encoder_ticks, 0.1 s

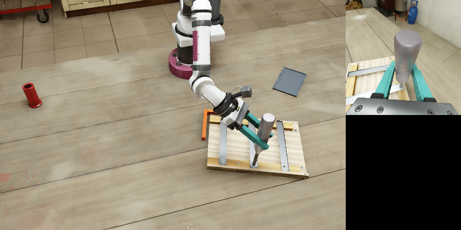R joints 14 44 98 71 57 33, 546 56 916, 54 65 -54, 77 -64 0, 36. Camera 1045 -352 1668, -65 18 -74, 26 97 0
2204,2544,3159,2856,2702,2424,36

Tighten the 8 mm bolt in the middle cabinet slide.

2204,2538,3159,2851,2702,2430,0
